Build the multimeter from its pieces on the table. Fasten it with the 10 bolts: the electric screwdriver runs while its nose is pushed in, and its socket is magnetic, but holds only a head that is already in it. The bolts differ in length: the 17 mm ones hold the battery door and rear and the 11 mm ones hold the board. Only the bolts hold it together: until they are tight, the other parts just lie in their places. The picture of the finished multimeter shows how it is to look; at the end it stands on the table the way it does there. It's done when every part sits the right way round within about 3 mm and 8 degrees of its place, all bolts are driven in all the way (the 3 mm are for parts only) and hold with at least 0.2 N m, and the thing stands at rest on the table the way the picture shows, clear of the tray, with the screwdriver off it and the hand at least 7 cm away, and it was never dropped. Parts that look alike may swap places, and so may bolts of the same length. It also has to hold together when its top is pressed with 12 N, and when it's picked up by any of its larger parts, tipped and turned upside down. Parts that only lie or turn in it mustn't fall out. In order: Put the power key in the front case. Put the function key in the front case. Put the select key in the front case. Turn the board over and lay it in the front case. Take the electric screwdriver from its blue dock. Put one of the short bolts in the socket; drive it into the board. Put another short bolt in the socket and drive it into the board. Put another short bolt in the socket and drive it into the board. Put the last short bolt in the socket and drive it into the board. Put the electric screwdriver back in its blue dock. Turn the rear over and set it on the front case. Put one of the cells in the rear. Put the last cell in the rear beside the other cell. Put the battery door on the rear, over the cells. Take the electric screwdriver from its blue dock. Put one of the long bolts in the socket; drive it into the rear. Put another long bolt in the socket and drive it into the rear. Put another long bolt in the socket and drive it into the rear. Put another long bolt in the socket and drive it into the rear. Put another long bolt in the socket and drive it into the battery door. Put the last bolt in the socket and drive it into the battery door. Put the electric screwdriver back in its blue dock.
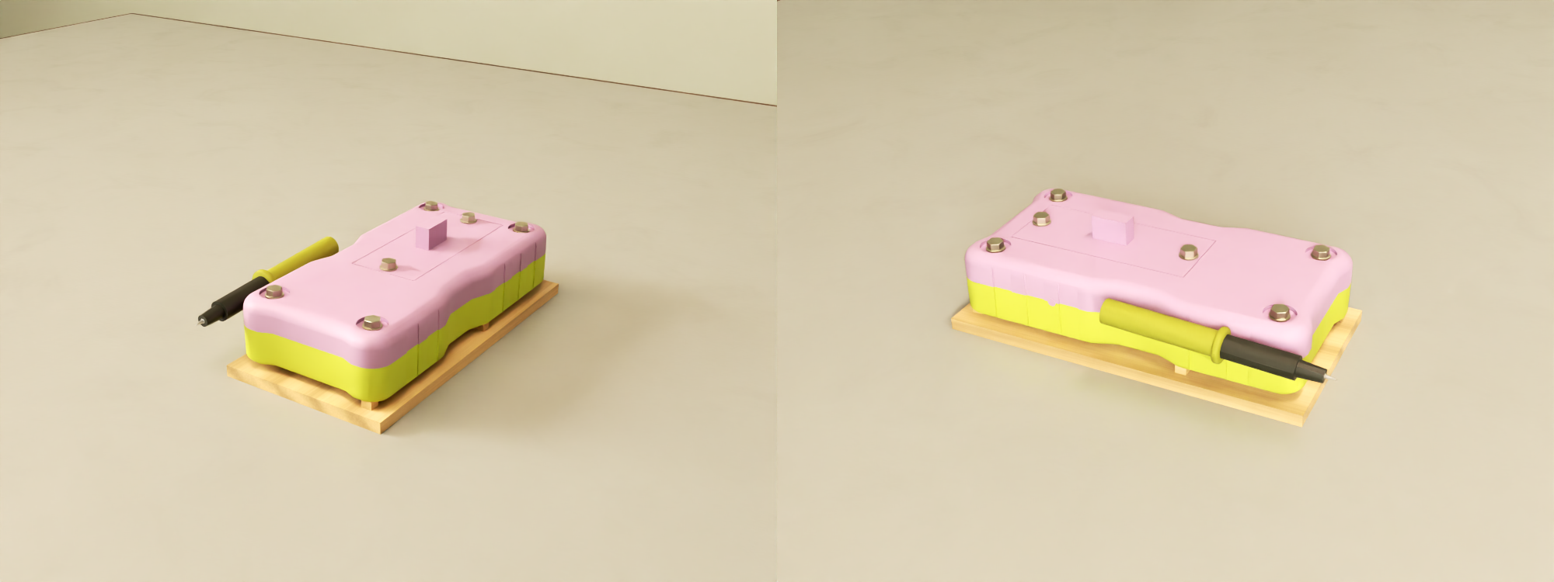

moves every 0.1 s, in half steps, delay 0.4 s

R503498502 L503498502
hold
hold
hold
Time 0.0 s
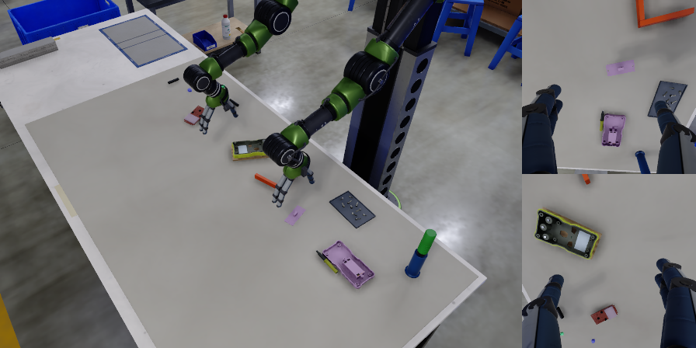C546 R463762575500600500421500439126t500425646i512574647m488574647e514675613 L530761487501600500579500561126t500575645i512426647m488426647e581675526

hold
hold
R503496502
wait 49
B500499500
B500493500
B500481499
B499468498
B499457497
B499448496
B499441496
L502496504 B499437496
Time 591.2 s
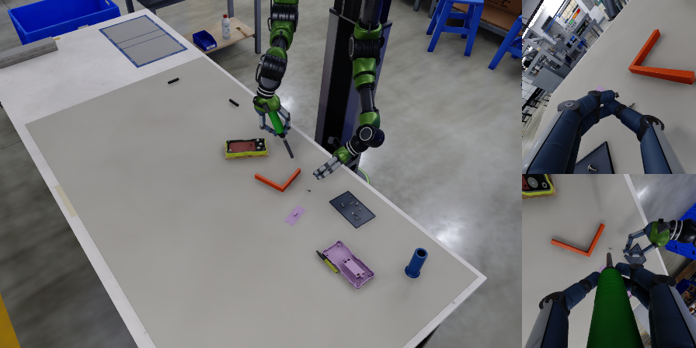C546 R519746544540590482591460505019t500481644i512517645m488519646e525690641 L555787531423534446478565572000t500501642i512500644m488500644e599707618

L473486522559474548500
L472488519560478547500
L471490521560480547500
L470490519560484547500
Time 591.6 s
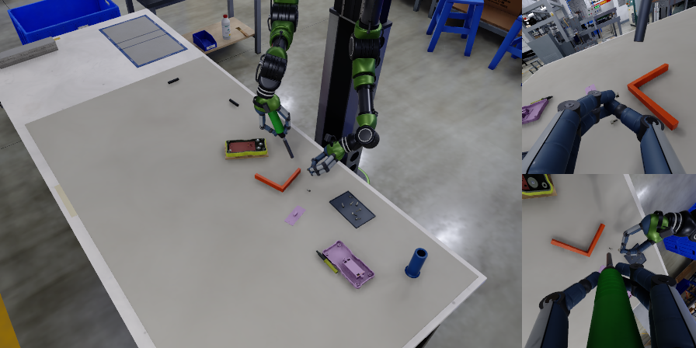C546 R519746544540590482591460505019t500481644i512517645m488519646e525690641 L550785534426532442449529581000t500501642i512500644m488500644e599707618

L470488519561486545500
L471488521561490545500
L471488521559492544500
L476490517550494537500
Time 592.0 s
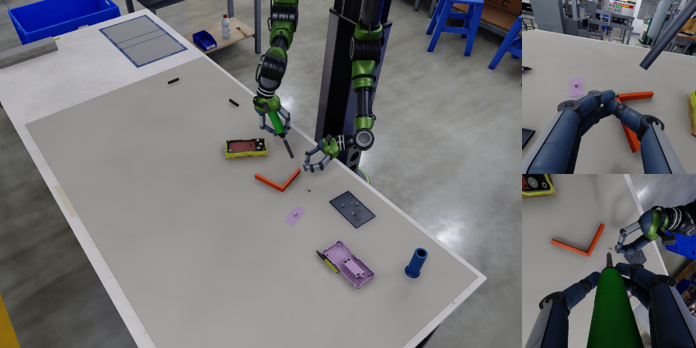C546 R519746544540590482591460505019t500481644i512517645m488519646e525690641 L544784537424533444437483575000t500501642i512500644m488500644e600707616

L482492514536496528500
L490494510520498516500
hold
hold
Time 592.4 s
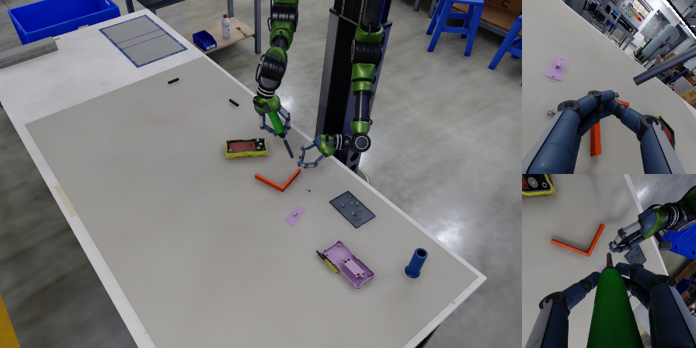C546 R519746544540590482591460505019t500481644i512517645m488519646e525690641 L539782540419532451442443558000t500501642i512500644m488500644e600707611

hold
hold
hold
hold
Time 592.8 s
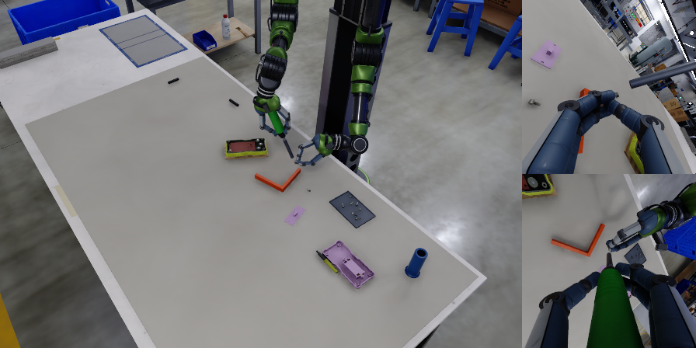C546 R519747544540590482591460505019t500481644i512517645m488519646e525690641 L538781541417531453446434552000t500501642i512500644m488500644e600707610

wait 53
R502498504
R507504508
R511510511t500528487
R515514514
R513512513
R508508509
hold
R500498503
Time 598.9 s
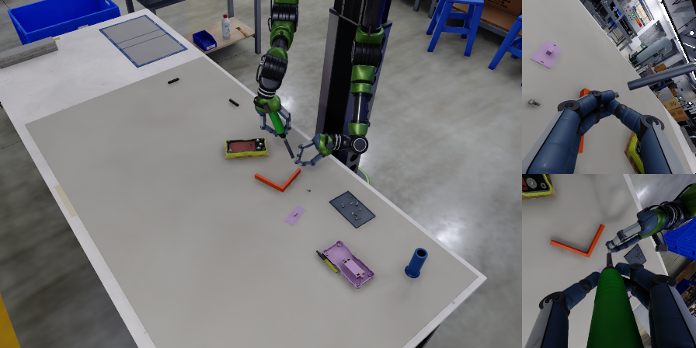C546 R520748545540590482591460505019t500481645i512517645m488519646e525691642 L538781541417531453446434552000t500501642i512500644m488500644e600707610

hold
hold
hold
hold
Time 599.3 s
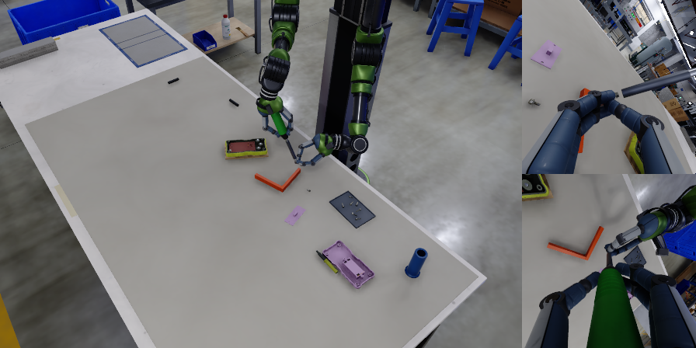C546 R522750546540590482591460505019t500481645i512517645m488519646e526691643 L538781541417531453446434552000t500501642i512500644m488500644e600707610

hold
Rt500528486
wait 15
R500500500
R500504500
R501506498
R502506501
R503504502
R502502504500504500500
R502500504508522496500
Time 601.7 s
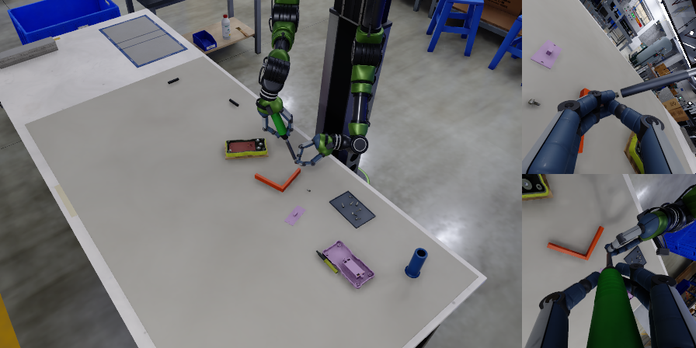C546 R522750546540590482591460505019t500481645i512517645m488519646e526691642 L538781541417531453446434552000t500501642i512500644m488500644e600707610

R501500506517542491500
R502500504524556489500
R500500503527560488500
R500498500526558490500 Li500517490
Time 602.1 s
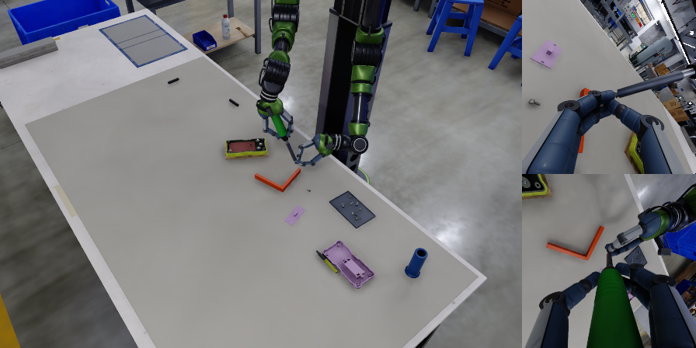C546 R522751545540590482591460504019t500481645i512517645m488519646e526691642 L538782541417531453446434552000t500501642i512500644m488499644e600707610

R500496500522550492500
R500496503507516498500
R500496503491478505500
R499498504479448511500
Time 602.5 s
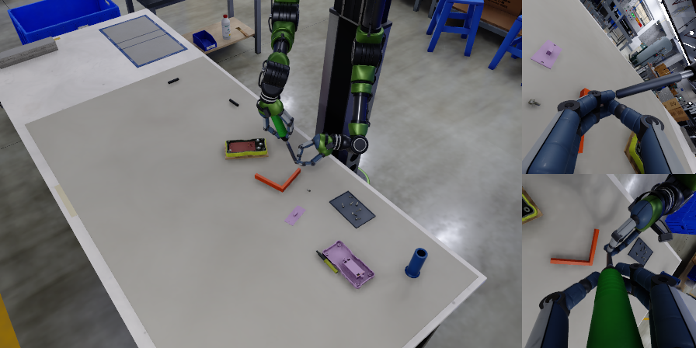C546 R522752546541589481584455469019t500481645i512517645m488519646e525686635 L538781541417531453446434552000t500501642i512500644m488500644e600707610

R499496504472438513500
R499498504472438513500
R499498502472438513500
R497498500472438513500
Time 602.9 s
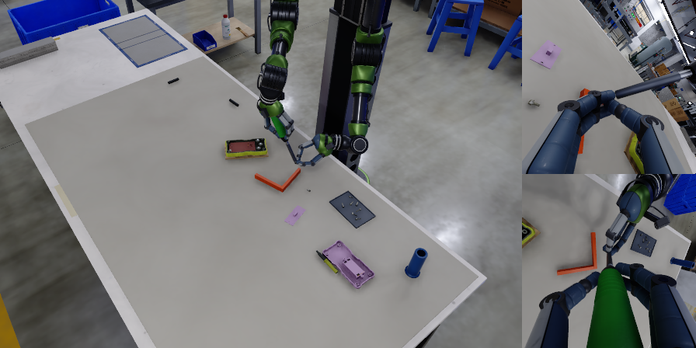C546 R522752545541589482582455463019t500481645i512517645m488519646e525686635 L538782541417531453446434552000t500501642i512500644m488500644e600707610

R500496500472438513500
R500496503472438513500
R502494501472438513500
R500496503474444510500 L502498504
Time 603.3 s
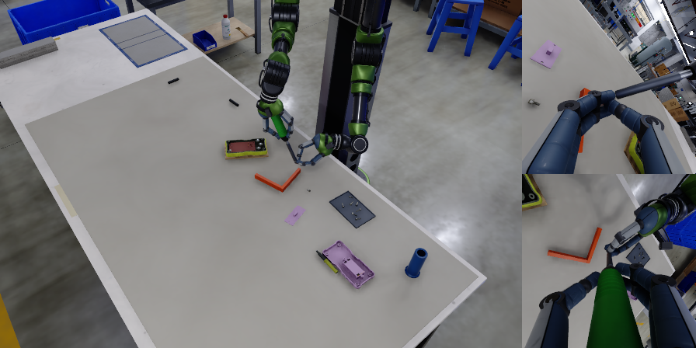C546 R522752545541590482591459504019t500481645i512517645m488519646e526691642 L538781541417531453446434552000t500501642i512500644m488500644e600707610

R500496503478454508500
R499498504493490502500
R499498504511526496500
R499498502522552492500
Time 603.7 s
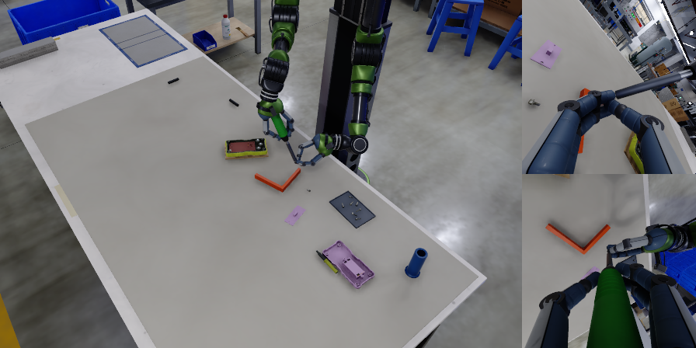C546 R522752545540590483585470543019t500481645i512517645m488519646e526695648 L538781541417531453446434552000t500501642i512500644m488500644e600707610

R499496502526560490500
R500496503526562490500
R500496503524556489500
R500496503516540492500
